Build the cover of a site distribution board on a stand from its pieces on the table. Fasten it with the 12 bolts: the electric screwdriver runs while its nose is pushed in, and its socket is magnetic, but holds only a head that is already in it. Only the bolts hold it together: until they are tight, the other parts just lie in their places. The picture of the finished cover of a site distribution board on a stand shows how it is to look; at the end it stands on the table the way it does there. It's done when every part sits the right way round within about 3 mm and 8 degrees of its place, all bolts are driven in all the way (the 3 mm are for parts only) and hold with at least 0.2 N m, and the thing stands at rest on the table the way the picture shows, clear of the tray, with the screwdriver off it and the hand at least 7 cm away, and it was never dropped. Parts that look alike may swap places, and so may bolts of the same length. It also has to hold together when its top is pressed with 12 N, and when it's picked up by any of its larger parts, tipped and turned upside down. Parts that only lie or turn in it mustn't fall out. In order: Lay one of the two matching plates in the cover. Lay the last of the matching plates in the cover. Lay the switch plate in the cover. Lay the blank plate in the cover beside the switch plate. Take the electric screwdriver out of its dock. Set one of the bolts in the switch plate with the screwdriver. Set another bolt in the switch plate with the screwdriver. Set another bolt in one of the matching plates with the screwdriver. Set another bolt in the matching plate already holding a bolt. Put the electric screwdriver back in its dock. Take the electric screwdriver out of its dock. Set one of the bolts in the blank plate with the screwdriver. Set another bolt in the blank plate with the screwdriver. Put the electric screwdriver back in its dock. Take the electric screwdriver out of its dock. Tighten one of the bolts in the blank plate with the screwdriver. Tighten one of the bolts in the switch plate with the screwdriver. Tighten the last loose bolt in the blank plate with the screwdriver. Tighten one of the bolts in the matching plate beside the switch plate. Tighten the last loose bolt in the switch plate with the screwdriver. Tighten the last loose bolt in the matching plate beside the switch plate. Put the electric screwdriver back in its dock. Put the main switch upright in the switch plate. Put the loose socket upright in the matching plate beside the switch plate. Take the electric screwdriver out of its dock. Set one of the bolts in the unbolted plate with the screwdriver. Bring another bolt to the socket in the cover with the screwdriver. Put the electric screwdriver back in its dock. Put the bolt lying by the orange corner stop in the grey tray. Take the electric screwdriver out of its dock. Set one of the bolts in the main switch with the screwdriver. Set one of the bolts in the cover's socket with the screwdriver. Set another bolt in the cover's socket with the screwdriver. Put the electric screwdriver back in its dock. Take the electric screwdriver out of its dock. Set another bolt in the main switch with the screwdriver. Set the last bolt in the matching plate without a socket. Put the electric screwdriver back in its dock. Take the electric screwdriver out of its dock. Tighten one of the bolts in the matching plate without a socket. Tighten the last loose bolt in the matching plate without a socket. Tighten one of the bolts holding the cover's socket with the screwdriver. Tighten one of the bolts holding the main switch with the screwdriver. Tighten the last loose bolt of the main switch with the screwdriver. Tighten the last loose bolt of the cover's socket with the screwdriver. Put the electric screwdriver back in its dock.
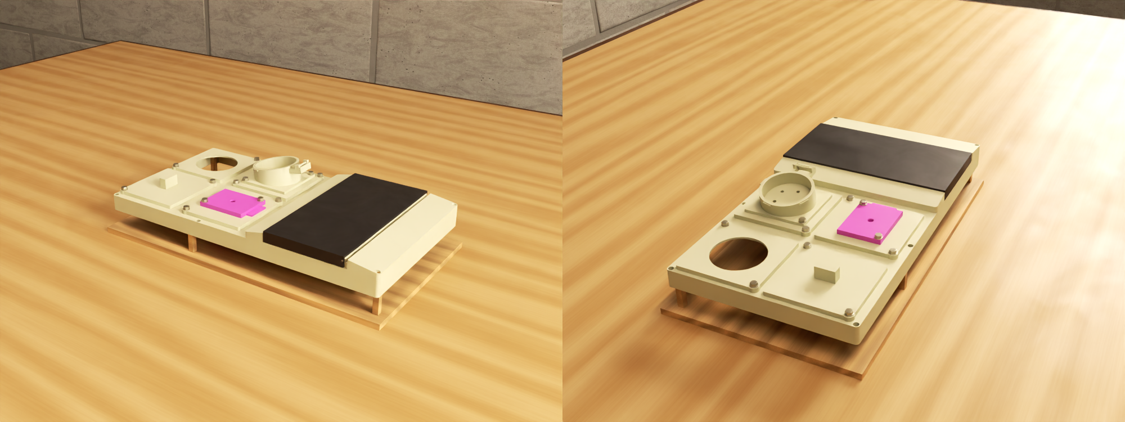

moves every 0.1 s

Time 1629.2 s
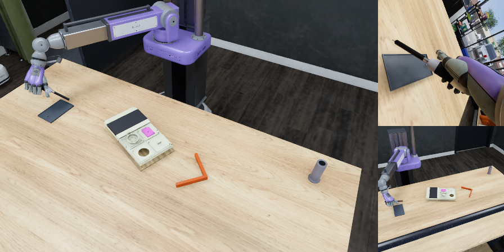C545 R321732534473596499506500400000t565596579i521544587m505536582r489533577l472541573e349684578

R534476465496487508500
R536476464496487508500
R538476465496487508500
R539477466496487507500
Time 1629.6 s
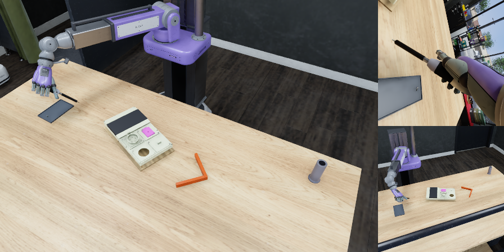C545 R336722518462592487526497403000t565596579i521544587m505536582r489533577l472541573e362678569

R540480467496487507500
R542483467495487508500
R543486468495487508500
R544488470495488508500
